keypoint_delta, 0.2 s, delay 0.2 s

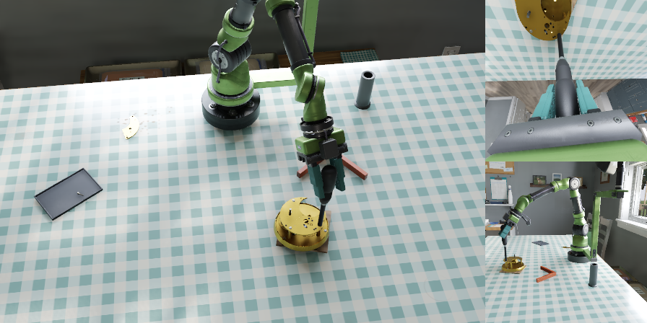R 181 992 769, 22 82 -53, 92 0 39, 39. Camera 1974, 0 76 65, 100 0 0

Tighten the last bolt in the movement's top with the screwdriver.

R500504500509500504491500496
